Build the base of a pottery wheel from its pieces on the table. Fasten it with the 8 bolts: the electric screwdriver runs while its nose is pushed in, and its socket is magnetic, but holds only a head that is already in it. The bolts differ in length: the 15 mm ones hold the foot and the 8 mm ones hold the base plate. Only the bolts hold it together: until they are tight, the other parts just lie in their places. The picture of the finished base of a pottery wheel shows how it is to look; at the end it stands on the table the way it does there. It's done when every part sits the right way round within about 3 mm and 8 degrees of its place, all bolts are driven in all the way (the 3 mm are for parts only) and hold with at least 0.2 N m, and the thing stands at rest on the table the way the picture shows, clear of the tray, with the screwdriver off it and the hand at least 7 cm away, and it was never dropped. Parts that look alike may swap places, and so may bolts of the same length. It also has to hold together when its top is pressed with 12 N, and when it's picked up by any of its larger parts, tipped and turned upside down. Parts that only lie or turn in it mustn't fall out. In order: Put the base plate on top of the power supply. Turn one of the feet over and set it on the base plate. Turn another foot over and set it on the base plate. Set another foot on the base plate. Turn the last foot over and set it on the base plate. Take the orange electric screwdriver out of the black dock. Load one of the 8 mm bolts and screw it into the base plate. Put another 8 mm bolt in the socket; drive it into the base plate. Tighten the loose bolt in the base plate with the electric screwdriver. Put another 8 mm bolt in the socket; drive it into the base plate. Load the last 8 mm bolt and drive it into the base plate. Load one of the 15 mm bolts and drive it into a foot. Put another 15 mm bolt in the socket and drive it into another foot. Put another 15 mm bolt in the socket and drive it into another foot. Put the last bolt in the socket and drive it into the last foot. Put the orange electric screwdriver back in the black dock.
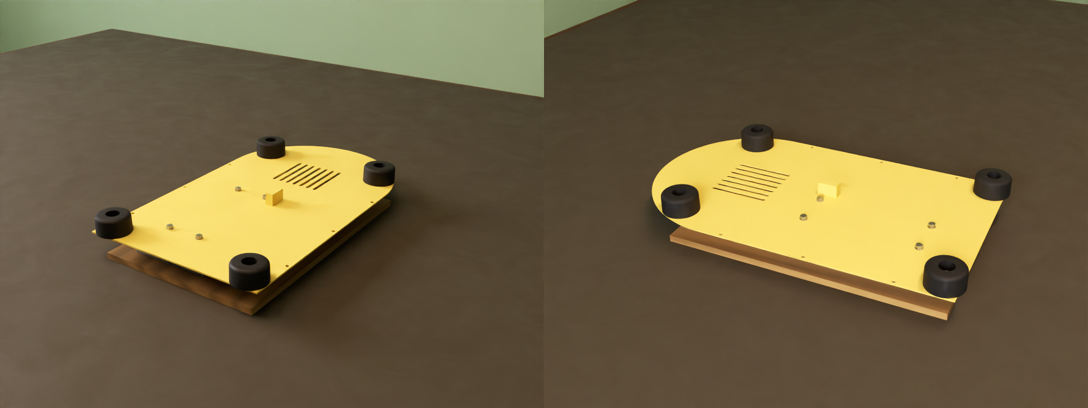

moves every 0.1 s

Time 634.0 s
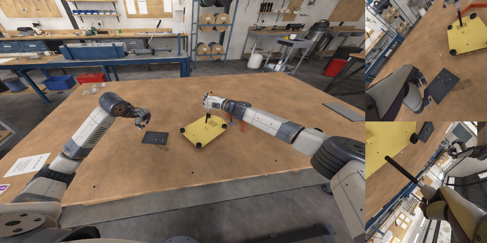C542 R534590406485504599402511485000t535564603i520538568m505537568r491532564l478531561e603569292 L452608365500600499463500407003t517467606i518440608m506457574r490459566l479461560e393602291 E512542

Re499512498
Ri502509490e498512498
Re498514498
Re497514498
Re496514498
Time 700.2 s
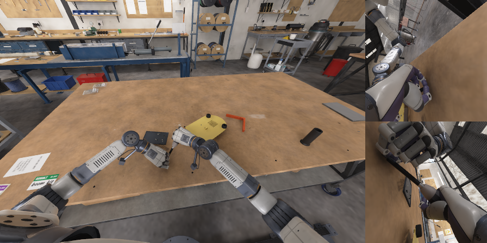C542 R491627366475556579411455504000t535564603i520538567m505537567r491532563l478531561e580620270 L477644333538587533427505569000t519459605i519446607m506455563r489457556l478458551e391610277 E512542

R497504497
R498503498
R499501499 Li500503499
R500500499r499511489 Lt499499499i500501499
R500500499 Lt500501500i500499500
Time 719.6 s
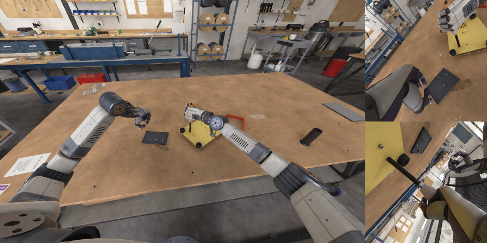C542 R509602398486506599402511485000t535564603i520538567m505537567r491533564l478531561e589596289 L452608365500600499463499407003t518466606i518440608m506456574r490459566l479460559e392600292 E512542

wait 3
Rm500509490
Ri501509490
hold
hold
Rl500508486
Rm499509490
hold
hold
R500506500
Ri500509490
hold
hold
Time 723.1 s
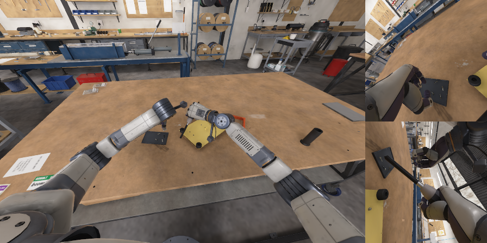C542 R511605389478552582409459502000t535564603i521538567m506537568r491533564l478531561e590601285 L471615370499600505558504419009t517470607i518436608m506456574r490459566l479460559e417599311 E512542

R500508495493501505500 L501514507501474499500e494442530
R501505497495501503500m500509490l500509487 L499517509501471499500e505449527
L497519510501469499500e513462521
R500499500 L492521512501469499500e517477514
L488523513501470499500e516490509
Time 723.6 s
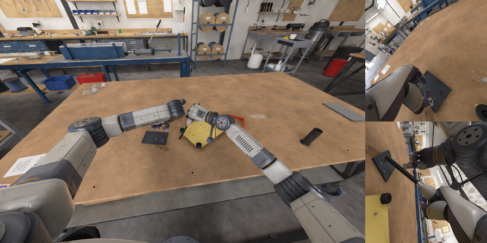C542 R511608388477556579410456505000t535564603i520538567m506537568r491533564l478531561e590602284 L469624375497600506591505458009t517470607i518436608m506456574r490459566l479460559e419578323 E512542

L483525512501473499500e513495506
L482524511501477499500e509495504
L485518509501482500500
L490512506501488500500
Ri500509490 L494507503501494500500
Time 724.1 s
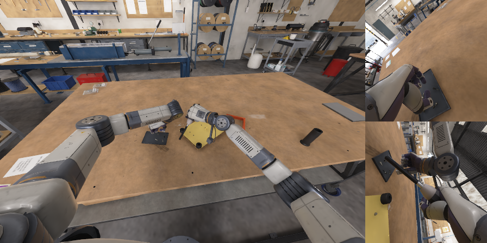C542 R511608388477556579410456505000t535564603i520538567m506537568r491533564l478531561e590602284 L462634379495600506599505489009t517470607i518436608m506456574r490459566l479460559e424577325 E512542

Rl500508486
hold
L500500499500500500500
hold
hold
Ri501509490
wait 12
L500505502
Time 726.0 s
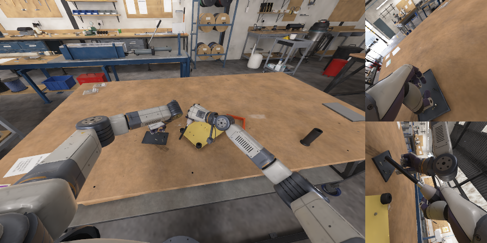C542 R511608388477556579410456505000t535564603i520538568m506537568r491533564l478531561e590602284 L462634380496600507599505490009t517470607i518436608m506456574r490459566l479460559e424577325 E512542

L501513505
Rm499509490 L501521506e508506501
L502525505
L501520503
L500512501
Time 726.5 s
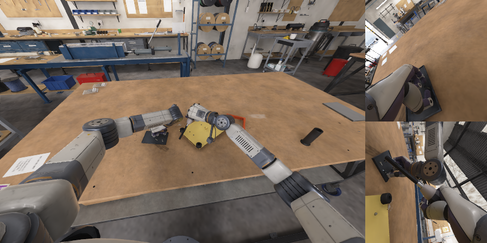C542 R511607388477556579410456505000t535564603i520538568m505537568r491533564l478531561e590602284 L462643382495600507599505490009t517470607i518436608m506456574r490459566l479460559e427580325 E512542

Ri502509490 L500505500
hold
Lt500501500
hold
Ri501509490m500509490l501508485
hold
Lt500501501
Rr498510488 L500502500
Lt500502502
Lt500500501
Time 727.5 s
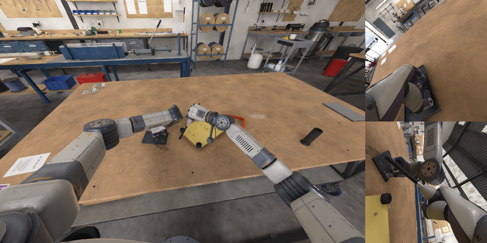C542 R511607388477556580410456505000t535564603i520538567m505537567r490532563l478531561e590602284 L462644382496600507599505490009t517470606i518436608m506456574r490459566l479460559e428581325 E512542

Lt500499500i500502499m500500499r500500499
Ri500509490 Lt501498500i501503499m500500497r500500497l500500497
hold
Lt500498500i500502500m500500497r500500497
Rl500508486 Lt500498500i500502500m500500497r500500497l500500498
Ri501509490r499510489 Li500501500m500500497l500499498
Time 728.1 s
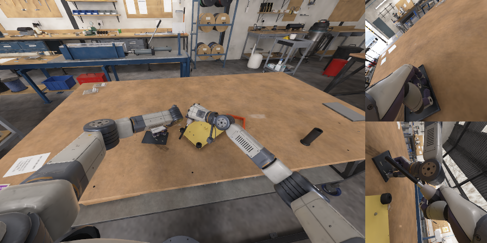C542 R511607388477556580410456505000t535564603i520538568m505537567r490532563l478531561e590602284 L462644382496600507599505490004t518467605i518439607m506456570r490459562l479460556e428581325 E512542

Rm500509490 Lt500498500i500502499m500500497r500499498
Li500502500r500499498l500499498
L499502499m500500498
hold
Lt500499501i500501500
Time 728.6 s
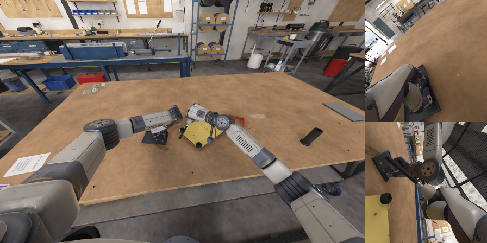C542 R511607388477556580410456505000t535564603i520538567m505537567r491532563l478531561e590602284 L462644382496600507599505490001t518465604i518441607m506456567r490459559l478459553e428581325 E512542

Rr499511489 Lt500498501i500501500
hold
Li500501500
Li500502500
hold
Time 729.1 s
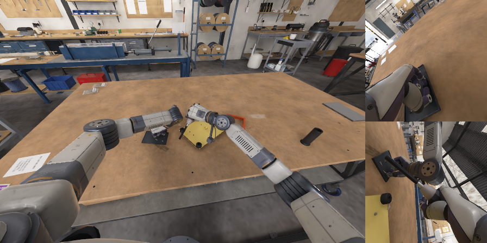C542 R511607388477556580410456505000t535564603i520538568m505537567r491532563l478531561e590602284 L462644382496600507599505490000t518463605i519443607m506456566r490459559l478459553e428581325 E512542

Lt500499501
Li500501500
Lt500499500
Lt500499500i500501500
Lt500499500i500501500
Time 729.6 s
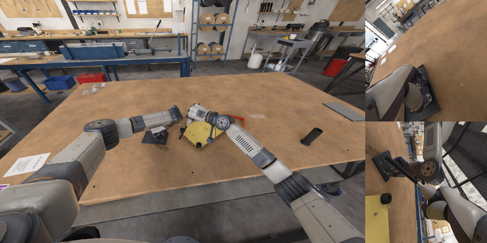C542 R511607388477556580410456505000t535564603i520538568m505537567r491532563l478531561e590602284 L462644382496600507599505490000t518462604i519444607m506456566r490459559l478459553e428581325 E512542

hold
Li500501500
L500501500t500497499i500503499r500499499
L500499500m500499498r500499498l500500499
L500496500t500497499l500499498
